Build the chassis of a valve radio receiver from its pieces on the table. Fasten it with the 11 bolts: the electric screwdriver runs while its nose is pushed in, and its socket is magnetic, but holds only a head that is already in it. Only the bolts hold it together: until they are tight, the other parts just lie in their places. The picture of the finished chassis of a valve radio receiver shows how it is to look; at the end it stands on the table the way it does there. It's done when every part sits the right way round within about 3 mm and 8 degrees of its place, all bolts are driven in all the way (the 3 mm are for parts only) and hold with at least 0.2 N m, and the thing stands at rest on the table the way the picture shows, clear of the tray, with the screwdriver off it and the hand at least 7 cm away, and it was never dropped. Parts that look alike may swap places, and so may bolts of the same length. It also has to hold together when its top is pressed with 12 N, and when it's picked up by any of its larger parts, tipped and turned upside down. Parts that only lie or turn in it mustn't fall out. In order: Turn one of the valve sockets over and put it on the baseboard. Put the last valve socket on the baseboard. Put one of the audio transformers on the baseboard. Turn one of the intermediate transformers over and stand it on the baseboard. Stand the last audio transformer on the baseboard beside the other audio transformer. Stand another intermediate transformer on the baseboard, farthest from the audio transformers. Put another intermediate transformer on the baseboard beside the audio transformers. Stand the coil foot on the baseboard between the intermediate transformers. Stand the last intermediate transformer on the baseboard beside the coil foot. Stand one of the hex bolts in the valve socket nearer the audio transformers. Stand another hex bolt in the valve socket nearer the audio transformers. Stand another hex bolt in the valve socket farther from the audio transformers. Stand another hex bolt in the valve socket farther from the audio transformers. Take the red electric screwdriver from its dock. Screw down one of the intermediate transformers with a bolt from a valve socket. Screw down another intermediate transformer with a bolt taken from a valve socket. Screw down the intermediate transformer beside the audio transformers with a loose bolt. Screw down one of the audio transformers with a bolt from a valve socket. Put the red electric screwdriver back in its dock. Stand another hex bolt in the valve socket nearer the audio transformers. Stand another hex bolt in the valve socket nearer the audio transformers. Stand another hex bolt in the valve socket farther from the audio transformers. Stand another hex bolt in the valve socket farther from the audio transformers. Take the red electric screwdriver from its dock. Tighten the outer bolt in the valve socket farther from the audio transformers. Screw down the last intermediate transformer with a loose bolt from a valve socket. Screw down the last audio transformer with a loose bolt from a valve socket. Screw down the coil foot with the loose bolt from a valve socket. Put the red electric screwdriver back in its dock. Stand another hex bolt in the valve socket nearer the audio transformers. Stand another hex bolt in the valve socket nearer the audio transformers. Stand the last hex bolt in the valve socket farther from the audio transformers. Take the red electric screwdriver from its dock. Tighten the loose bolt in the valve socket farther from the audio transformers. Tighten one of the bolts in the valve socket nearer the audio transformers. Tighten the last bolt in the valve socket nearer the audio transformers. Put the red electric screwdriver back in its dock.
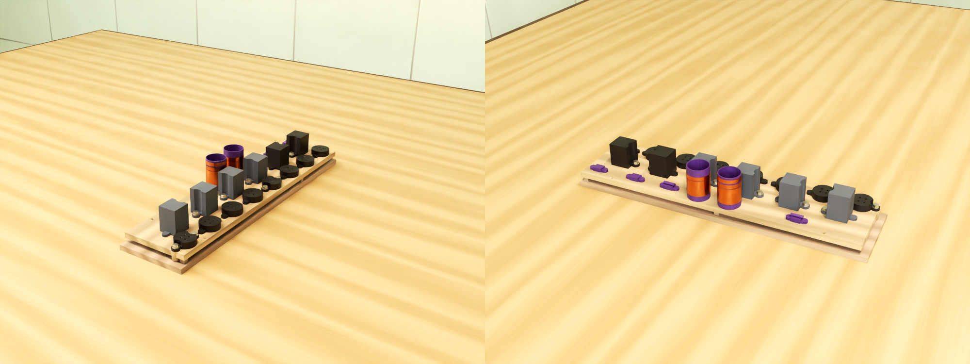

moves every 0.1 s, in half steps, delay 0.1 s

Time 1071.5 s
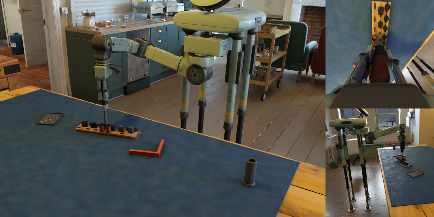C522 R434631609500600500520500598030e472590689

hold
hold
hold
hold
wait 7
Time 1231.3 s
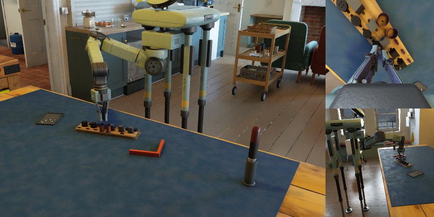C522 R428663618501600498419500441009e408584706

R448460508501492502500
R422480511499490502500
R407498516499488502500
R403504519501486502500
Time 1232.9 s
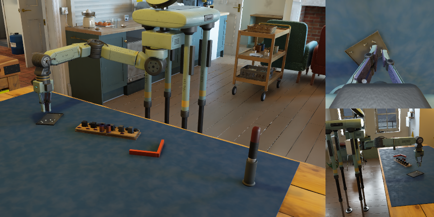C522 R352659632497600495446495416012e405596710

R478540505
R494546500
R501544498
R503538495
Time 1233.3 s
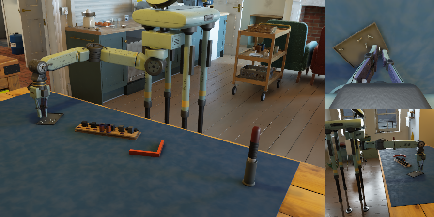C522 R347668633497600495448494415012e404601708

R501528498
R499512498
hold
hold
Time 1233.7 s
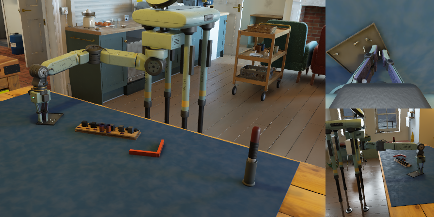C522 R348673632496600495448494415012e404604708

hold
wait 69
R498502501505504496500
R498506501509508495500
R498508499507508496500
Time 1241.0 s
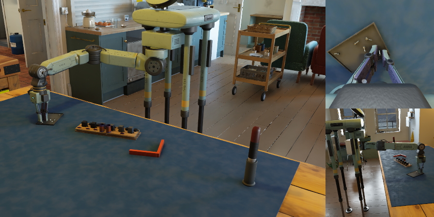C522 R347673632498600497446496416012e404604706

R498508501503506497500
R498506501
R498504501
R498504501
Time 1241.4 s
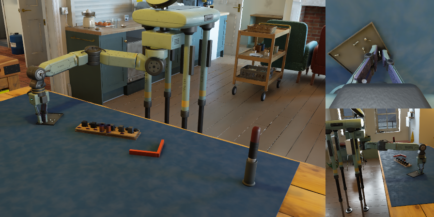C522 R347674632500600499443499418012e403605703

R500504500
R500504500
R500504500
hold
R498504501502500499495
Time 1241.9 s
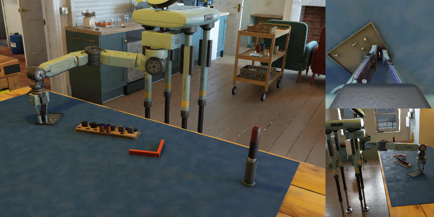C522 R347675632500600499443499418011e403605703

hold
hold
hold
hold
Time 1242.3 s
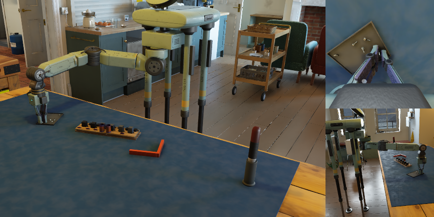C522 R347675632500600500443500418006e403605702

R500502500500500500497
hold
hold
hold
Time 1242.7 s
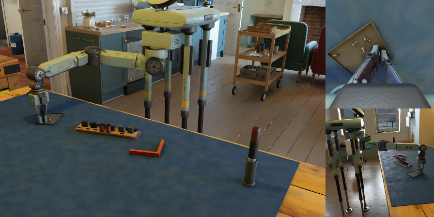C522 R347675632500600500443500418006e403605702

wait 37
R502486499
R506468498
R509442495
R515428489
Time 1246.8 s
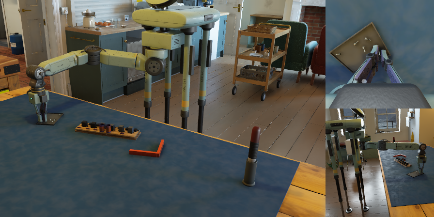C522 R347672632500600500443500418006e403604703

R542442474500496500500
R572472463500494500500
R587494457500494500500
R594498452500494500500
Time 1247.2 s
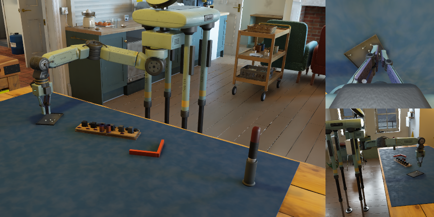C522 R356660627499600500445500416006e405597704

R599498449499494498500e501494491
R599498447499494498500
R593500449499494498500
R589500450500494500500
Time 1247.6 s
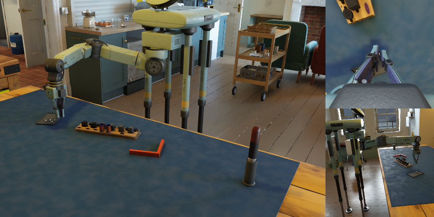C522 R377660616499600500449499414006e405594702

R591500449499494498500
R595498448501494498500
R597496449501494498500
R597494454500494500500e504496457
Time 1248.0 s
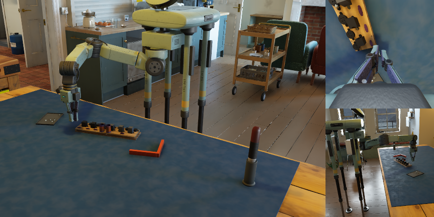C522 R397660605499600500453500412006e406592695

R595496454500494500500
R591498455499494498500
R590498454499494498500
R592498453500494500500
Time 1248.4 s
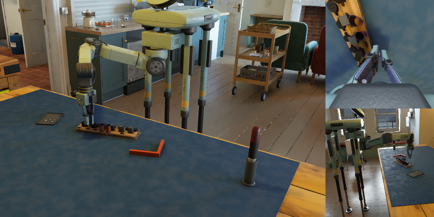C522 R418659595499600500457500410006e407591684

R595502448500494500500
R594504446499494498500
R593504449499494498500
R595502454500494500500
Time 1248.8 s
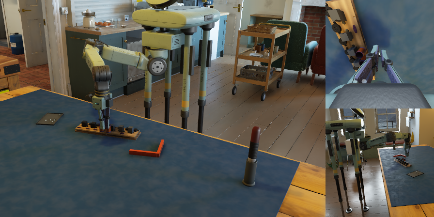C522 R438659584499600500461500408006e411589670

R593498455498494501500
R595496448498494499500
R592496447500494500500e542508425
R591498447500494500500
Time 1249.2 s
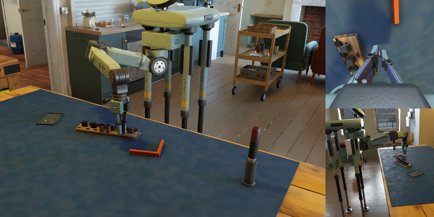C522 R459659573500600500465500406006e419589654

R592498447499494498500
R587498450500494500500
R588498452498494501500
R592502451498494501500
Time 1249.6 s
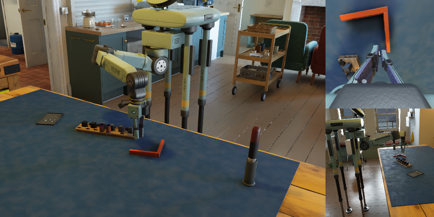C522 R481658561499600501470501405006e434591634

R583508456
R569512466498496499500
R544524480498496499500
R520540490
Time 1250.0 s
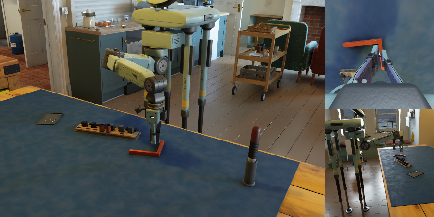C522 R497660553499600501473500404006e444593625

R506544494
R501534498
R500520500
R498508501
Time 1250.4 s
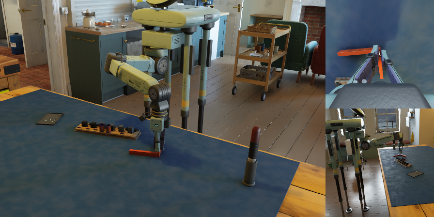C522 R500668551500600500473500404006e446597623

hold
hold
hold
hold
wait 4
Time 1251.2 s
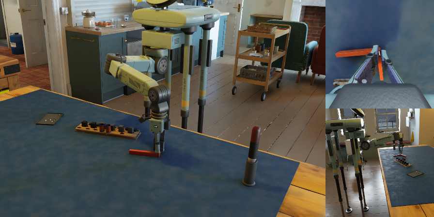C522 R499669551500600500474500404006e446597623

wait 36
R500502500500504500500
R500506500500512500500
R500508500500510500500
R500504500500504500500
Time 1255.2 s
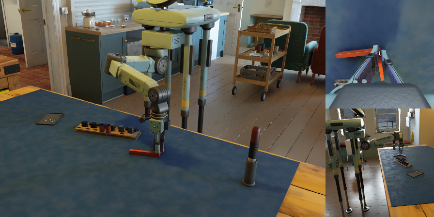C522 R499670551500600500469500405006e446598623

R502502499
R502502499
R500504500
hold
